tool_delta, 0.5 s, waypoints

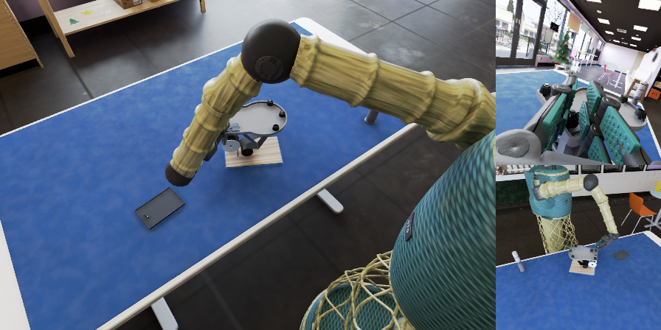R -84 750 762, 49 -4 87, 87 1 -50, 15. Base. Camera 981, 0 79 61, 100 0 0

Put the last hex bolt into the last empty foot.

R527493482500497500500 B500500500
